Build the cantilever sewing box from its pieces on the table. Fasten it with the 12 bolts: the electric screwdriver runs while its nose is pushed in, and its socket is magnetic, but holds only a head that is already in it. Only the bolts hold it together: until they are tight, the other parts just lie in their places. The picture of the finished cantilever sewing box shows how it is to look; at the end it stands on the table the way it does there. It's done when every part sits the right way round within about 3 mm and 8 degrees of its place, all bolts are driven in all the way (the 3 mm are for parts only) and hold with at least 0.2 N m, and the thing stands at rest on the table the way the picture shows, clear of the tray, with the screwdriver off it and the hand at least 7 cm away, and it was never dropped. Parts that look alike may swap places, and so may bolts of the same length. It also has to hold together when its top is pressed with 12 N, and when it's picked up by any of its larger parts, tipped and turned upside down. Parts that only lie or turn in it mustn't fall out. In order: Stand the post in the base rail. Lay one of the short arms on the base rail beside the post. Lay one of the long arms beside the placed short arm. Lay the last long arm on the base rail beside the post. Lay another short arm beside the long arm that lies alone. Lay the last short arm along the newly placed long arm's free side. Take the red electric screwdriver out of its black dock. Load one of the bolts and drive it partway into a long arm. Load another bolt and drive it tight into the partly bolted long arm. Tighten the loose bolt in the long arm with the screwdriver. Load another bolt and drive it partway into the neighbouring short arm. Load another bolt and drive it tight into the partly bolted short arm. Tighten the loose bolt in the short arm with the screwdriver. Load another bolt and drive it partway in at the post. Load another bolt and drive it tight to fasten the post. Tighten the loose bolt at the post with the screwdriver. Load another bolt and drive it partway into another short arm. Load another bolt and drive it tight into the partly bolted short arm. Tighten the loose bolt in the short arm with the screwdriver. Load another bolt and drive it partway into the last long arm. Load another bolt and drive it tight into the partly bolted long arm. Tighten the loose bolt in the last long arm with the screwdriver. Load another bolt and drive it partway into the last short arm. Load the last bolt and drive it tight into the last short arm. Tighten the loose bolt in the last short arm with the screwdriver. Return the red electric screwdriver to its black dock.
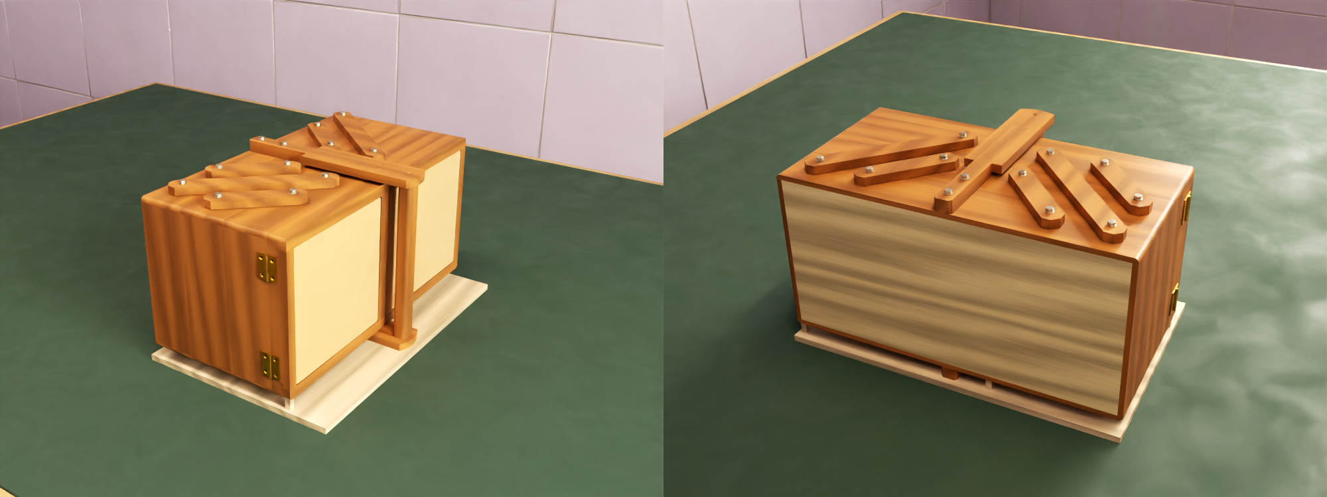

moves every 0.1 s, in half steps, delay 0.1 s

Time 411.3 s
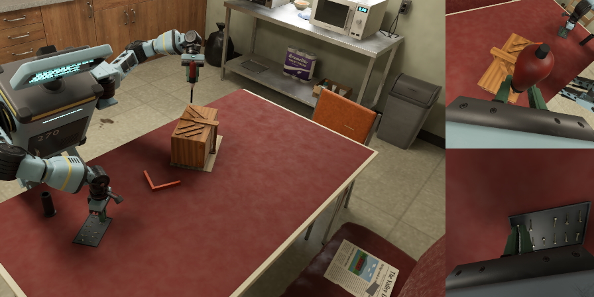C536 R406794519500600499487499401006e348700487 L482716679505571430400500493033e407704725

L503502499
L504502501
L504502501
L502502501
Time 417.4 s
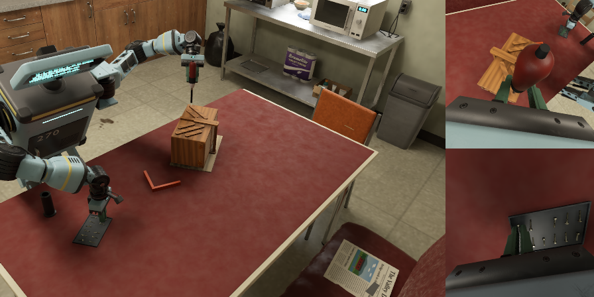C536 R406794519500600499487499401006e348700487 L482716678505571430400500493033e407704725

L503498499
L504498500
hold
L501500503
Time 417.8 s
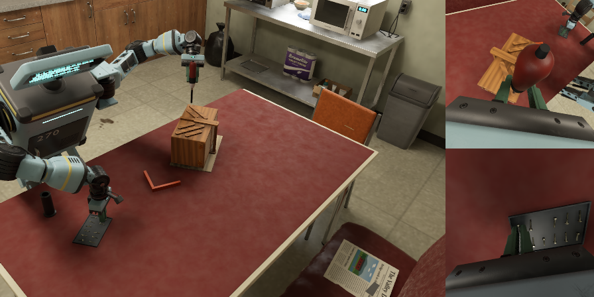C536 R406794519500600499487499401006e348700487 L482716678505571430400500493033e408704725

L499500504
L498500506
L497498503
hold
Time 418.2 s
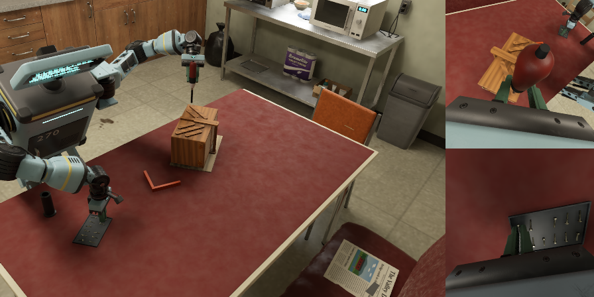C536 R406794519500600499487499401006e348700487 L482716679505571430400500493033e407704725

L499498497
L500502496
hold
hold
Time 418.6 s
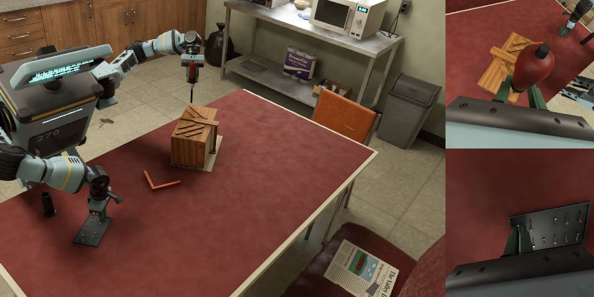C536 R406794519500600499487499401006e348700487 L482717678505571430400500493033e407704725

hold
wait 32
R499502502503500499495 L500500500
L498504499
R499502502500500500500 L498506499
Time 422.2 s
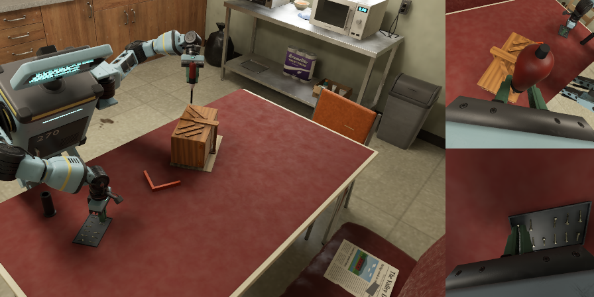C536 R406794519500600500486500401002e348700487 L482717678505571430400500493033e407704725

L500506500
L500506500
L500504500
R500498500 L499504502
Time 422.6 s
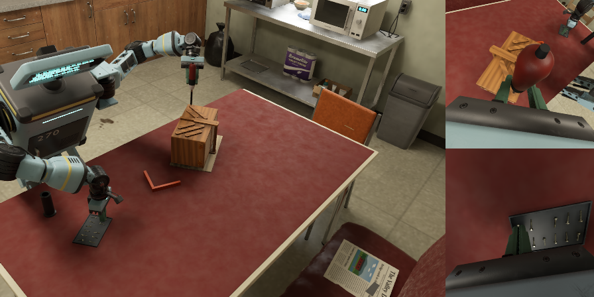C536 R406794519500600499486499401002e348700487 L482719678505571430400500493033e406704725

R500488500 L501504503
R504470501500500496500 L503502503
R518450509501498481500e479464492 L504504500
R536436522503494465500 L501504496e504506500
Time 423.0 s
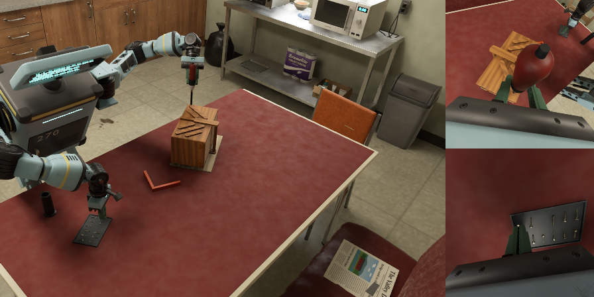C536 R407790520503600499487500401002e347698487 L482719678505571429400500493033e407704725

R558438539502492449500e480464497 L499502497
R569446554502492443500 L496500499
R580444560501492441500 L497500501
R579452562502494443500 L497502503
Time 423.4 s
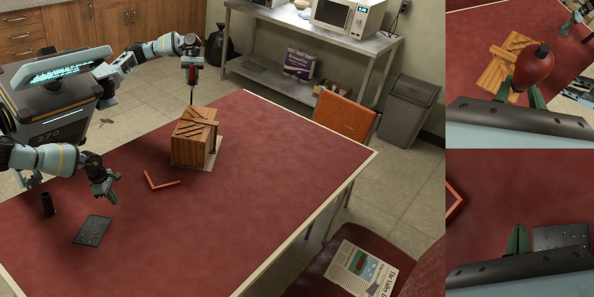C536 R420776529540592502494505400002e343691486 L482719678505571430400501493033e407706725

R580458565500494444500 L499502504
R584460566498492444500 L500502504
R585458564498494442500 L503502503
R581452563499496440500 L504502500
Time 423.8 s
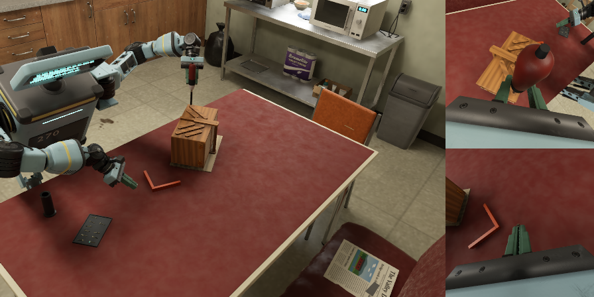C536 R438767543574567505502505400002e348698488 L481719679505570429400501493033e406706725

R576444559499496440500 L503502499
R569438556497498441500 L500504500
R559430548496500443500 L497506501
R544430536497500452500 L499508502
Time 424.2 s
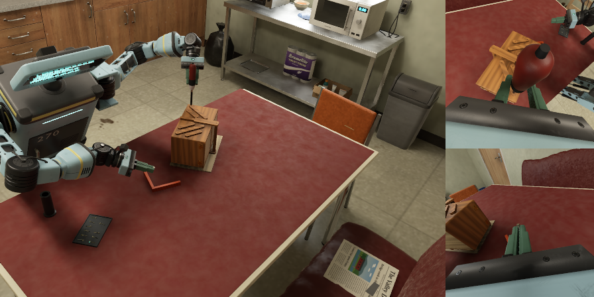C536 R453754556595530507506502400002e355716492 L482719678505571429400500493033e407706725

R525444518499500470500 L500508500
R509462504499500485500 L500508500
R503482499
hold
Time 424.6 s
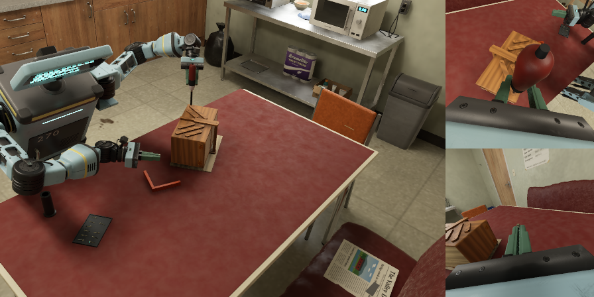C536 R458743560599510507507500400002e358722495 L482720678505571429400501493033e406706725

hold
R500502500
hold
L503508499
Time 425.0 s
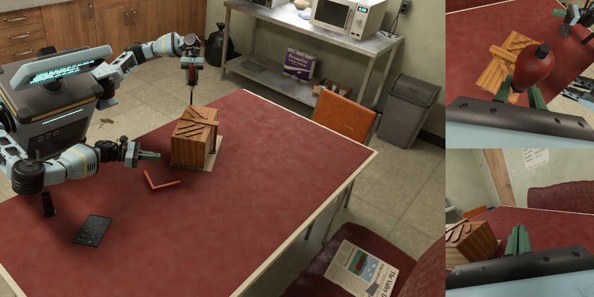C536 R458742560599510507507500400002e358722495 L482720678505571429400501493033e406706725

hold
hold
hold
hold
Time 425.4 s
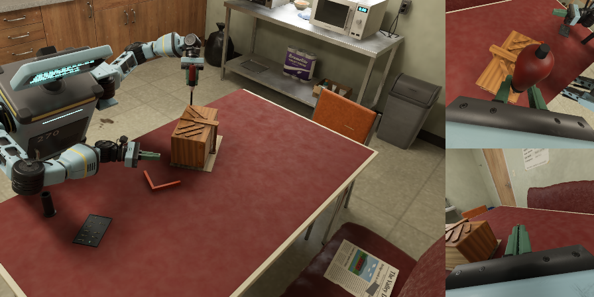C536 R458742560599510507507500400002e358722495 L482720678505571429400500493033e406706725

L500506500
hold
L500502500
L500498500
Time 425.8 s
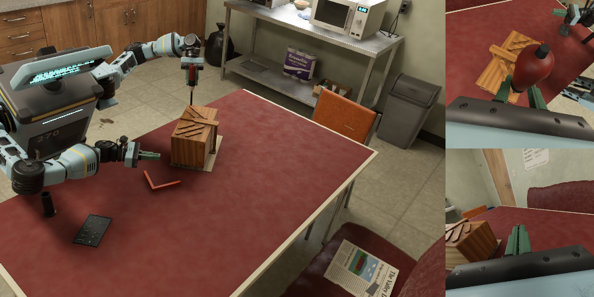C536 R458742560599510507507500400002e358722495 L482720678505571429400501493033e406706725

hold
hold
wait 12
L500500500
L500494500
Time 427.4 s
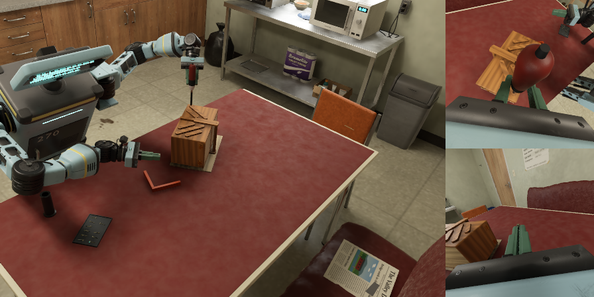C536 R458742560599510507507500400002e358722495 L482719678505571430400501493033e406706725

L500484500
L500470500
L498462499
L496456483
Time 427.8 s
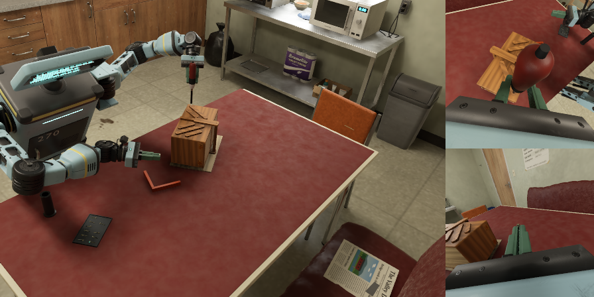C536 R458743560599511507507500400002e358722495 L482716678505571430400500493033e408705725

L490450464
L485450437
L483456415
L482462406
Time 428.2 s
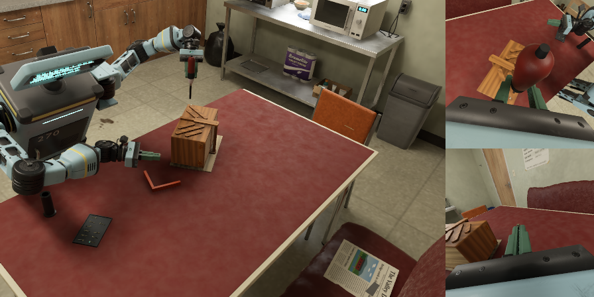C536 R458742560599510507507500400002e358722495 L480706671505571430400500493033e410703724

L480466405
L479472402497500501500
L479478402
L479482402
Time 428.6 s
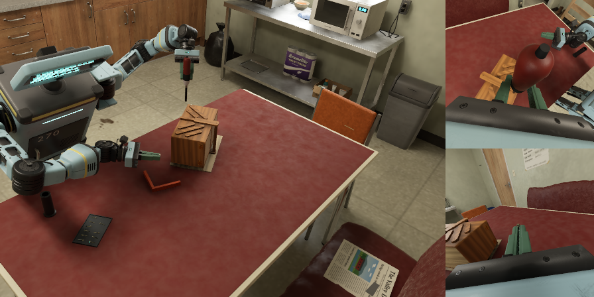C536 R458743560599510507507500400002e358722495 L476699649505572430400500493033e416701721

L480486400
L480490400
L482492401
L478490400
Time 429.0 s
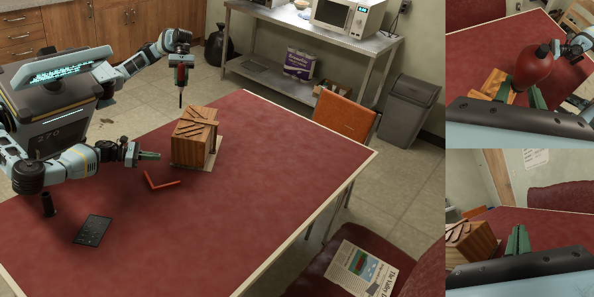C536 R458743560599511507507500400002e358722495 L471697628505571430400500493033e428701715

L474490398
L478494400e598546404
L482498401e586536396
L481498399
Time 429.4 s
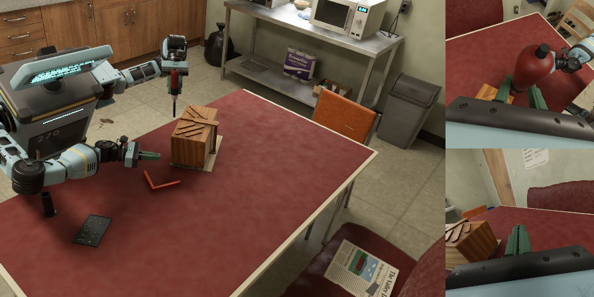C536 R458742560599511507507500400002e358721495 L467695605505571430400500493033e448709698

L481500399e559514394
L481500399
L480500400
L478508404
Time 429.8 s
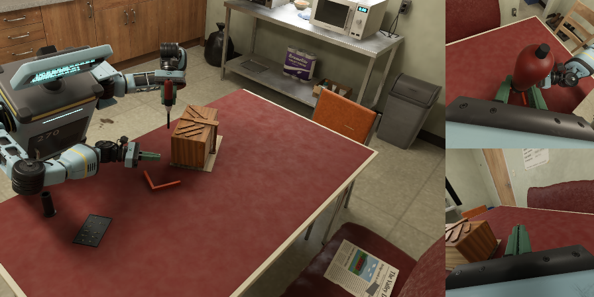C536 R458743560599511507507500400002e358722495 L462696583505571430400500493033e462713674

L478518406
L481530416
L484540428
L492540459
